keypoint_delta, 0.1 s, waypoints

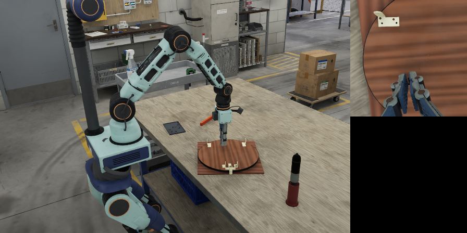R 191 817 1463, 0 100 0, 17 0 -99, 6. Base. Camera 1635, -3 41 91, 100 6 0

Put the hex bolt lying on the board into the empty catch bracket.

R502498495512500492486500506 B500500500
